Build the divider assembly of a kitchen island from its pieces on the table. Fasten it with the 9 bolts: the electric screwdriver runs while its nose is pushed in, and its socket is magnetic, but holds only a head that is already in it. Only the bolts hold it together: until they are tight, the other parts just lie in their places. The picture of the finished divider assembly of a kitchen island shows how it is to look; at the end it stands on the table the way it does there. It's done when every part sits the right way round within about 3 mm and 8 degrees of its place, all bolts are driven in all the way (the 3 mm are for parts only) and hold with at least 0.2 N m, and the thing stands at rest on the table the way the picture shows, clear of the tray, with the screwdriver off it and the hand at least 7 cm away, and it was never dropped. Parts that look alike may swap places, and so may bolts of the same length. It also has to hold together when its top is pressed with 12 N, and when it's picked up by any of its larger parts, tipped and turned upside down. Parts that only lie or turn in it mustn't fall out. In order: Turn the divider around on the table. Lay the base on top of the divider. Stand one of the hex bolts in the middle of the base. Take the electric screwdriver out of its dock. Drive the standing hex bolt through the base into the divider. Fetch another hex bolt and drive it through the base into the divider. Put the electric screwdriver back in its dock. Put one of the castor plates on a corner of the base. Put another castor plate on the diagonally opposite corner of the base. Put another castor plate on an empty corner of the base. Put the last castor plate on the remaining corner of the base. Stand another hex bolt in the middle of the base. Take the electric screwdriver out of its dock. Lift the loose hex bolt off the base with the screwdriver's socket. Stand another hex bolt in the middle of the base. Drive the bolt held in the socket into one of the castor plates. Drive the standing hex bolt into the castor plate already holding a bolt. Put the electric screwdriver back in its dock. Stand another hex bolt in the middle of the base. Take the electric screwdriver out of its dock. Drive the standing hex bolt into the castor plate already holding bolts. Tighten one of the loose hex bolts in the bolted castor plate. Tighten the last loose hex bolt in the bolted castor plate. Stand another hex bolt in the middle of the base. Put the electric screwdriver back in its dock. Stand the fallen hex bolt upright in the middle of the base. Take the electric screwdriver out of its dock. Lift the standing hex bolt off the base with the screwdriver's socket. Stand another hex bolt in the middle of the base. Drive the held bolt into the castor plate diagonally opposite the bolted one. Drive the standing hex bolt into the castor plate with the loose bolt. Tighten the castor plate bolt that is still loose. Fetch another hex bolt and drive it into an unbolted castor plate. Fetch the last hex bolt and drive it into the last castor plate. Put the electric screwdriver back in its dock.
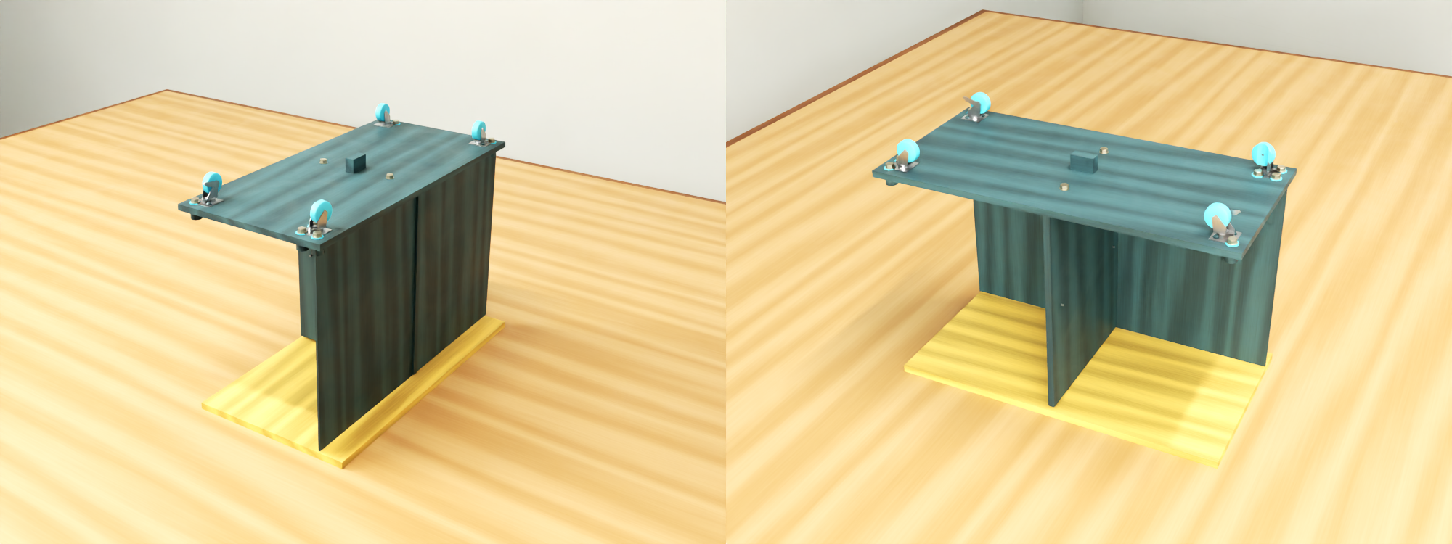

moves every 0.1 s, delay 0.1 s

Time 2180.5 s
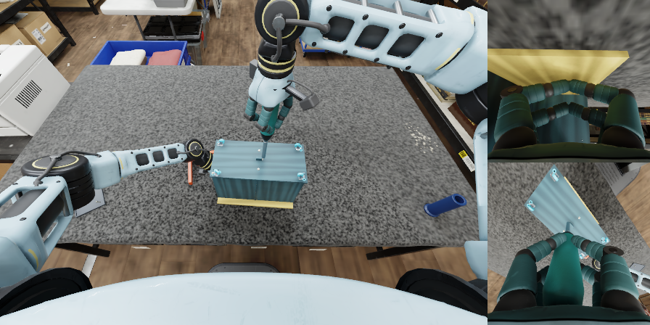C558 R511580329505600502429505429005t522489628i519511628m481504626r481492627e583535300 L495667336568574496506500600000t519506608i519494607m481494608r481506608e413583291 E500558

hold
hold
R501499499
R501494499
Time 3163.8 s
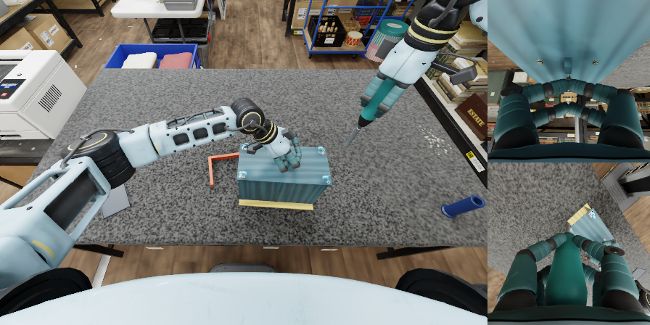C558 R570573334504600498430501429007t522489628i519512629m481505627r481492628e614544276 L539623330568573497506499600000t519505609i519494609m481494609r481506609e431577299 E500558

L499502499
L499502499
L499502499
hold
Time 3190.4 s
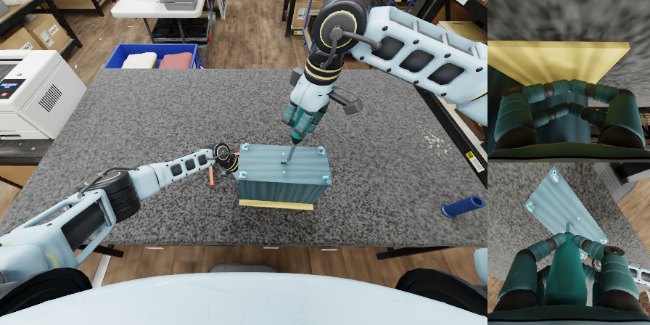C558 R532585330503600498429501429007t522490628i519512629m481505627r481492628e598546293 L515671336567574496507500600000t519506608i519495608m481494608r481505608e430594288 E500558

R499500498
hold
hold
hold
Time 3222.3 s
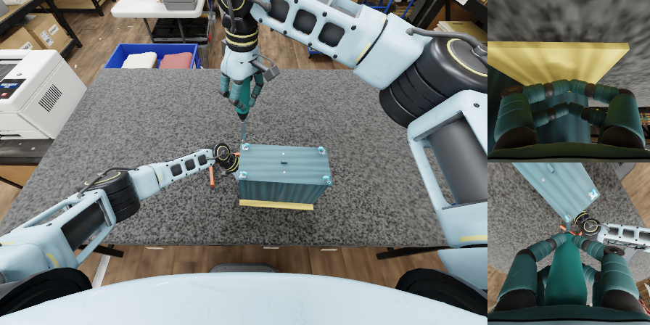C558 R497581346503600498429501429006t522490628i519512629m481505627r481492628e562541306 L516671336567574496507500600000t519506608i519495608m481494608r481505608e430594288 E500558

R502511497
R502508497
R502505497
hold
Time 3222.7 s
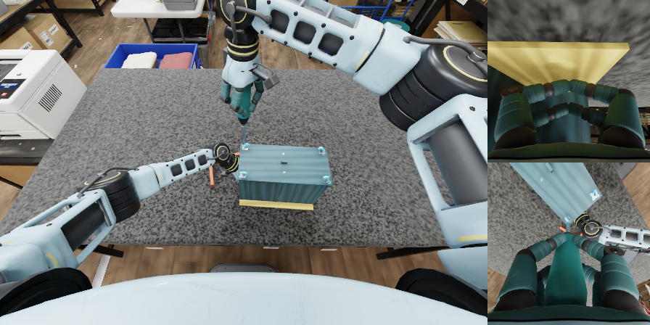C558 R497585346503600498429501429006t522490628i519512629m481505627r481492628e563543306 L516671336567574496507500600000t519506608i519495608m481494608r481505608e430594288 E500558

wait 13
R500499499
R499500499
hold
R500500499
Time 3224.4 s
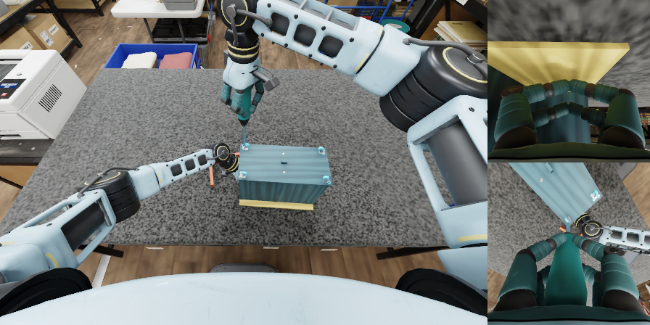C558 R497585346503600498429501429006t522490628i519512629m481505627r481492628e564543306 L516671336567574496507500600000t519506608i519495608m481494608r481505608e430594288 E500558

hold
hold
hold
hold
hold
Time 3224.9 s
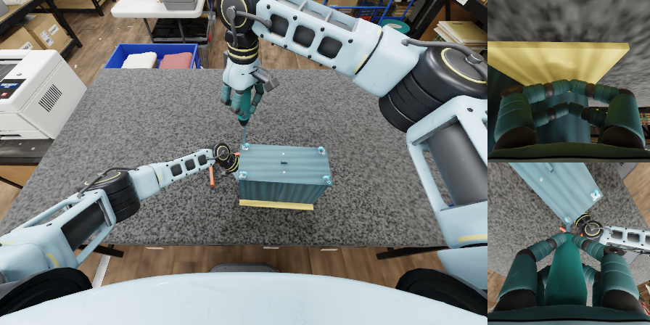C558 R497586346503600498429501429006t522490628i519512629m481505627r481492628e563543306 L516671336567574496507500600000t519506608i519495608m481494608r481505608e430594288 E500558

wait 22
R500499499
hold
hold
hold
hold
hold
hold
hold
hold
hold
hold
hold
hold
hold
R501499499
hold
R501500499
hold
R500499498
hold
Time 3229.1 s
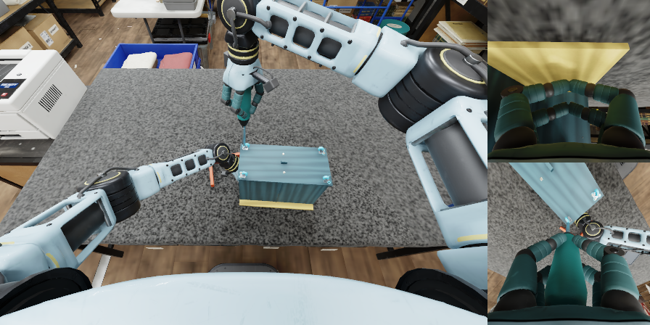C558 R497586346503600498429501429006t522490628i519512629m481505627r481492628e563544306 L516671336567574496507500600000t519506608i519495608m481494608r481505608e430594288 E500558

hold
hold
hold
hold
hold
hold
hold
hold
hold
R500499499
hold
hold
R500499498
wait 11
R500499498
R500500498
R500501498
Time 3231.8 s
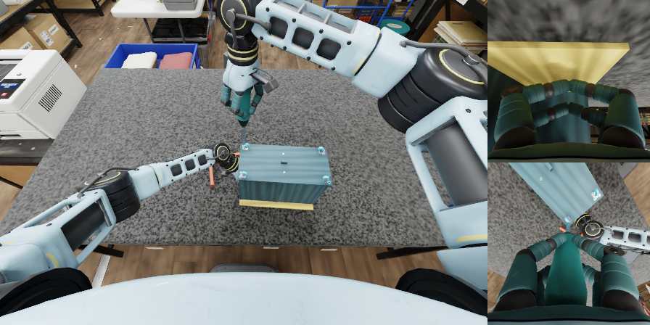C558 R497587346503600498429501429006t522490628i519512629m481505627r481492628e563544306 L516671336567574496507500600000t519506608i519495608m481494608r481505608e430594288 E500558

hold
hold
hold
hold
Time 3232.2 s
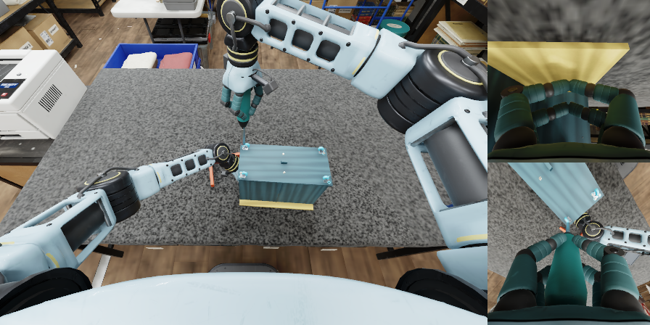C558 R497587346503600498429501429006t522490628i519512629m481505627r481492628e563544306 L516671336567574496507500600000t519506608i519495608m481494608r481505608e430594288 E500558

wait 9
R500500499
hold
R500501499
hold
R501499498
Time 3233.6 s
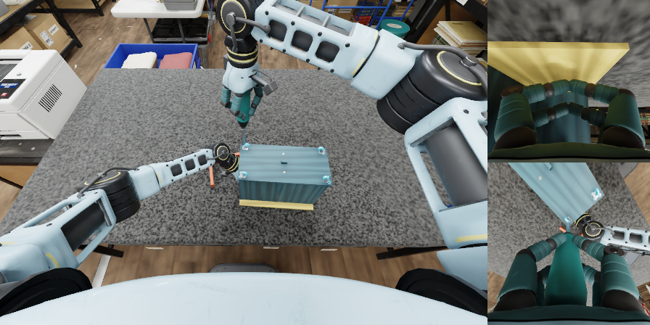C558 R497588346503600498429501429006t522490628i519512629m481505627r481492628e563544306 L516671336567574496507500600000t519506608i519495608m481494608r481505608e430594288 E500558

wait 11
R500499499
hold
hold
hold
hold
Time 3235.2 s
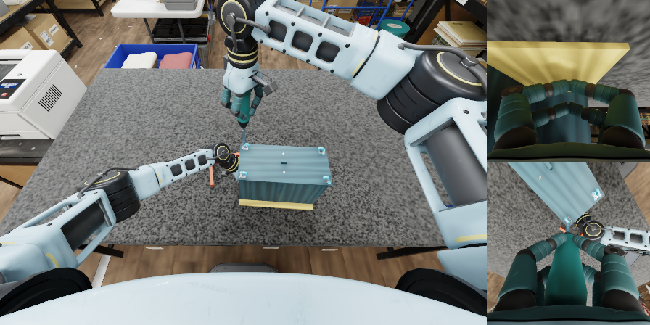C558 R497588346504600498429501429006t522490628i519512629m481505627r481492628e563544306 L516671336567574496507500600000t519506608i519495608m481494608r481505608e430594288 E500558

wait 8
L500501499
L500503499
L500506499
L500507499
L500508499
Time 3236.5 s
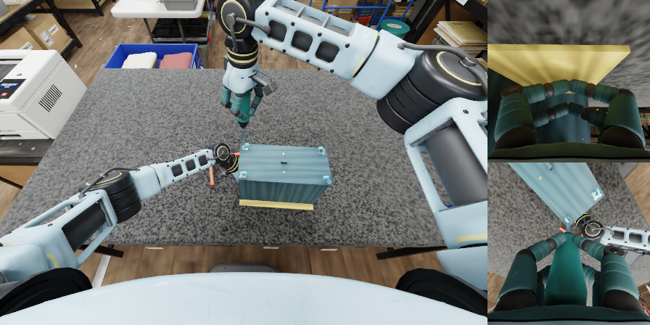C558 R497588346504600498429501429006t522490628i519512629m481505627r481492628e563544306 L516672336567574496507500600000t519506608i519495608m481494608r481505608e431595288 E500558

L500508498
L499509498
R501499501499500500500 L499508498
L499507498
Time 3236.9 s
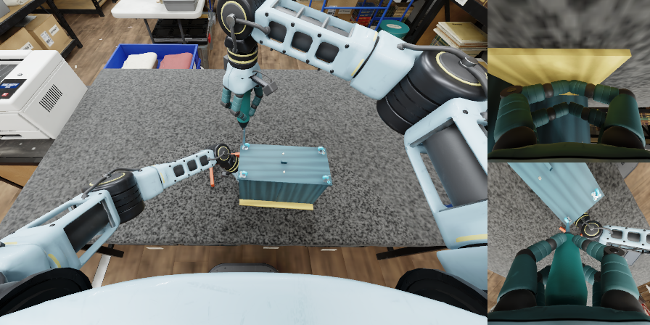C558 R497588347504600499429502429006t522490628i519512629m481505627r481492628e563545307 L516673337567574496507499600000t519506606i519495606m481494608r481505608e432595288 E500558

L499506498
R500499500 L498505498
hold
hold
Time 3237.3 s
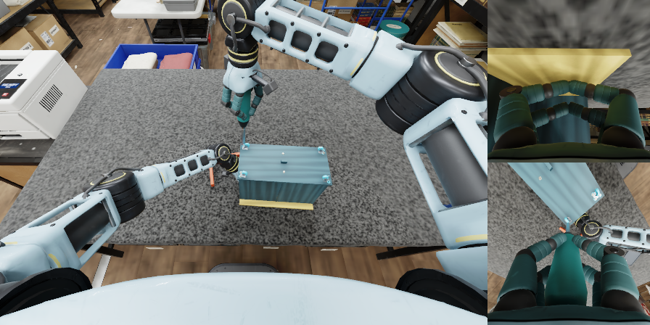C558 R497588347503600498429501429006t522490628i519512629m481505627r481492628e563545307 L516673337567574496507499600000t519506606i519494606m481494608r481505608e433595289 E500558

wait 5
R500501499
R500503499
R500504499
R500506499
hold
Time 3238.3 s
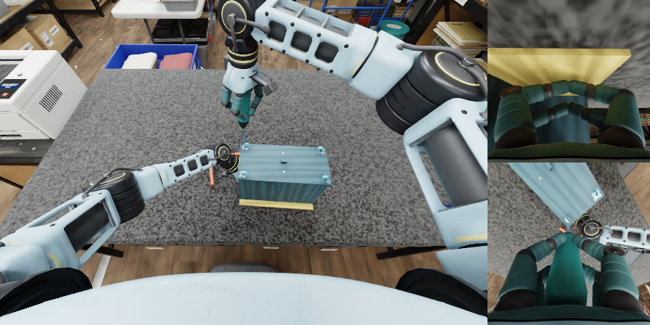C558 R497588347503600498429501429006t522490628i519512629m481505627r481492628e563545307 L516673337567574496507499600000t519506606i519494606m481494608r481505608e432595289 E500558

hold
L499505498
hold
hold
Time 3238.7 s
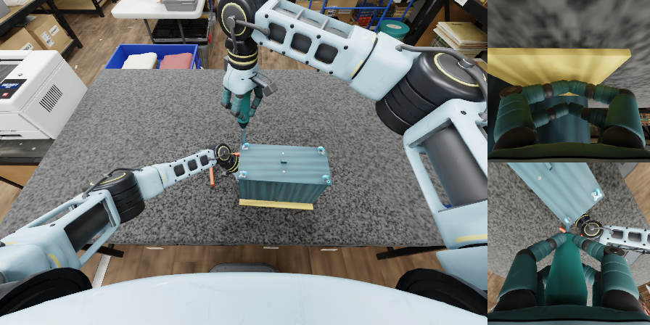C558 R497589347503600498429501429006t522490628i519512629m481505627r481492628e563545307 L516673338567574496507499600000t519506606i519494606m481494608r481505608e432595289 E500558

hold
hold
hold
hold
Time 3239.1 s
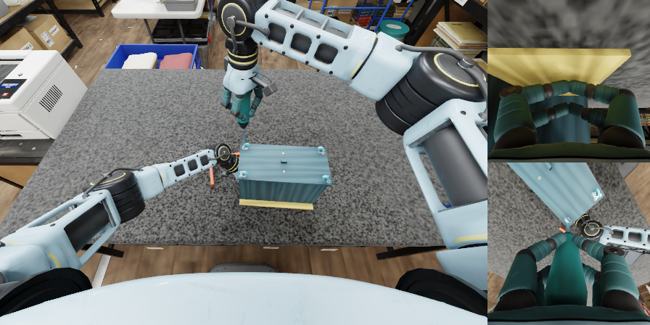C558 R497589347503600498429501429006t522490628i519512629m481505627r481492628e563545307 L516673338567574496507499600000t519506606i519494606m481494608r481505608e433595289 E500558

hold
R500501500
R500499500
hold
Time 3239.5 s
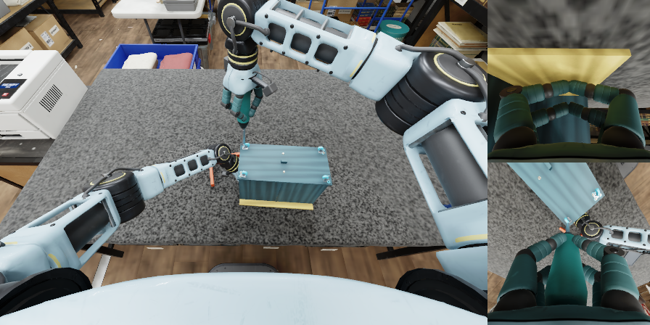C558 R497589347503600498429501429006t522490628i519512629m481505627r481492628e563545307 L516673337567574496507499600000t519506606i519494606m481494608r481505608e433595289 E500558

hold
hold
hold
hold
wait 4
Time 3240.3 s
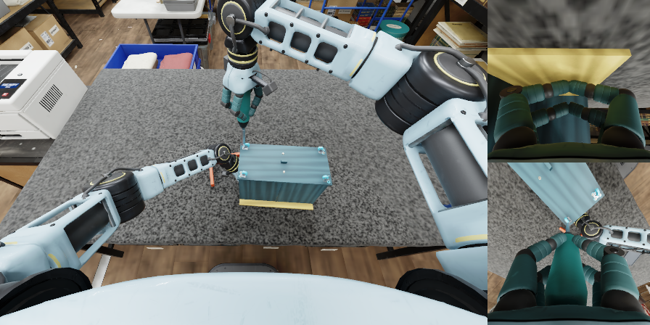C558 R497589347504600498429501429006t522490628i519512629m481505627r481492628e563545307 L516673337567574496507499600000t519506606i519494606m481494608r481505608e432595289 E500558

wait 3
R501501499
R501502499
hold
R500503499
R499503499500501499500
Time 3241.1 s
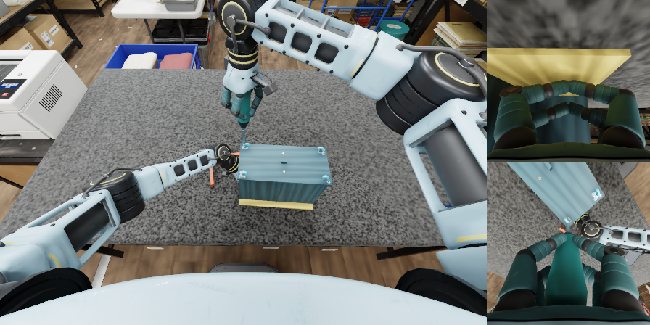C558 R497589347503600498429501429006t522490628i519512629m481505627r481492628e563545307 L516673337567574496507499600000t519506606i519494606m481494608r481505608e432595289 E500558

hold
hold
R500503499
hold
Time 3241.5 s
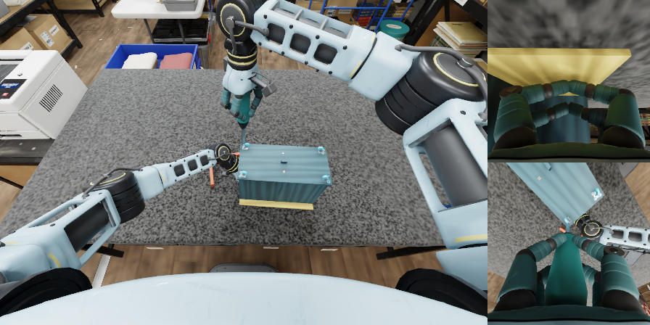C558 R497589347504600499429502430006t522490628i519512629m481505627r481492628e563545307 L516673337567574496507499600000t519506606i519494606m481494608r481505608e433595289 E500558

hold
R501503500499501500500
hold
hold
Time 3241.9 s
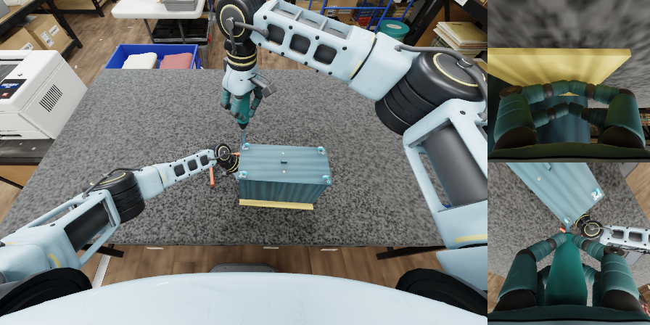C558 R497589347504600499429502430006t522490628i519512629m481505627r481492628e563545307 L516673337567574496507499600000t519506606i519494606m481494608r481505608e433595289 E500558

R500503500
hold
R500503500
hold
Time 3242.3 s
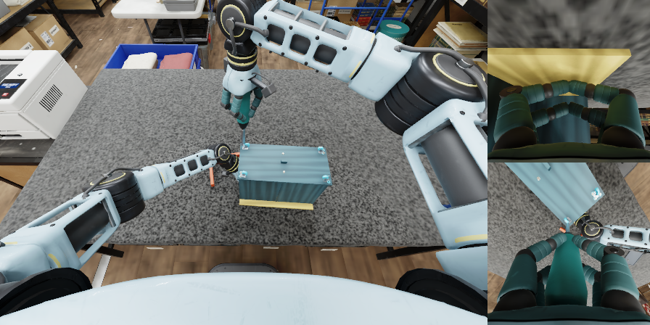C558 R497589347504600498428502430006t522490628i519512629m481505627r481492628e563545307 L516673337567574496507499600000t519506606i519494606m481494608r481505608e433595289 E500558

R501503500
hold
R501503499
R500503499
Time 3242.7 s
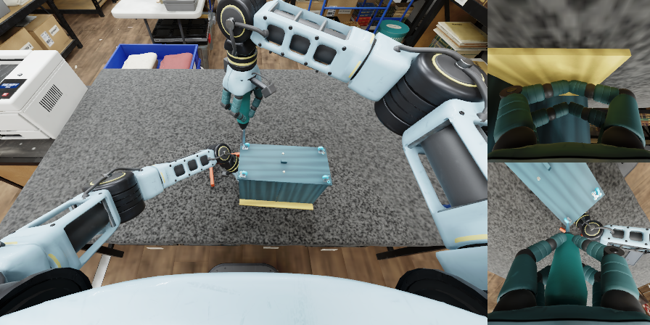C558 R497590347504600498428502430006t522490628i519512629m481505627r481492628e563545307 L516673337567574496507499600000t519506606i519494606m481494608r481505608e433595289 E500558

R501503500499501500500
hold
R501503500
hold
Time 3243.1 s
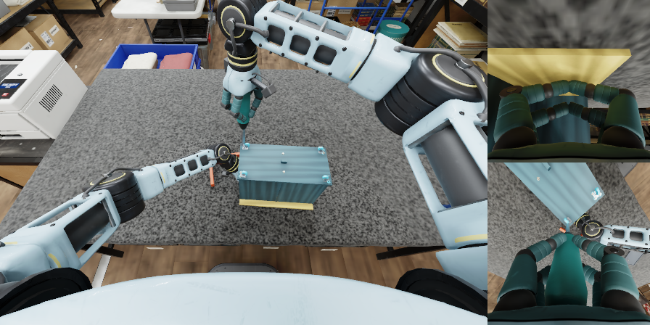C558 R497590347504600498428501431006t522490628i519512629m481505627r481492628e563545307 L516673337567574496507499600000t519506606i519494606m481494608r481505608e433595289 E500558

R500503500
hold
R500503500
R500499500500500500500
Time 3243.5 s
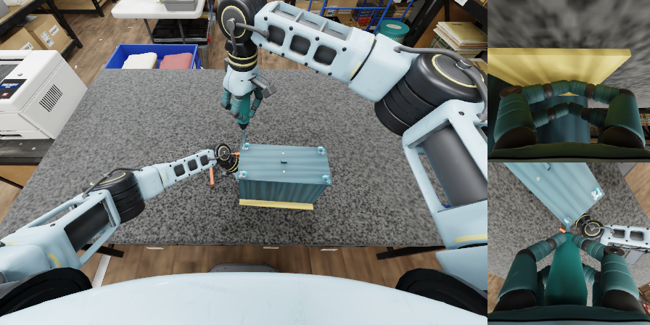C558 R497590347503600498428501431006t522489628i519512629m481505627r481492628e563545307 L516673337567574496507499600000t519506606i519494606m481494608r481505608e433595289 E500558

hold
hold
hold
hold
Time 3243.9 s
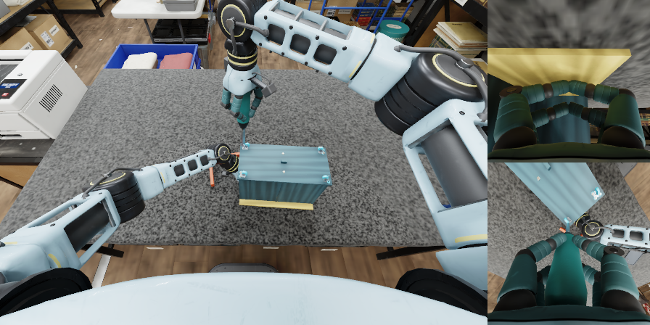C558 R497590347503600498428501431006t522489628i519512629m481505627r481492628e563545307 L516673337567574496507499600000t519506606i519494606m481494608r481505608e432595289 E500558

hold
R500500500
R500493500500499500500
R500485500500498500500 L498504498499500498500
